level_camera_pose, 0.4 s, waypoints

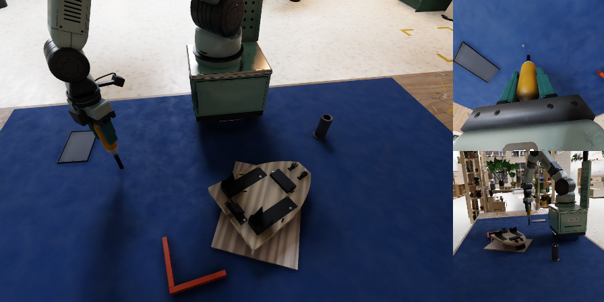R -325 477 465, -1 100 0, 88 1 -48, 35. Camera 633, 1 75 66, 100 -2 0
R419619366499600500588501452035

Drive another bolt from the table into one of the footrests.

R422612362499600500588501453000
